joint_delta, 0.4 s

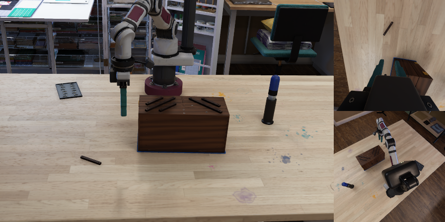R joints 19 51 52 -25 89 44, 511 -174 181, 4 1 -100, -100 -1 -4, 32. Camera 1669 -161 808, -87 9 -48, 8 100 4

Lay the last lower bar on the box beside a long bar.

R557615414521409697505
